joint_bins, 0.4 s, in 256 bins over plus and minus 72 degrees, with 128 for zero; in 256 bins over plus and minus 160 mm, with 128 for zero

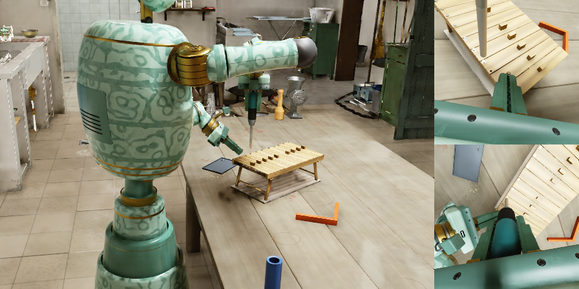R joints 105 37 -101 115 -116 99 1, 409 -137 1056, 1 0 -100, 71 -71 0, 31. L joints 28 10 -73 110 20 -72 -127, 349 -135 901, 50 -60 -62, -76 -65 1, 2. Torso joints 381. Base. Camera -815 -1275 1507, 64 69 -34, 74 -67 2

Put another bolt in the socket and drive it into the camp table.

128 127 129 128 128 129 130 0 166 158 105 114 176 209 66 9 128 128 128 128
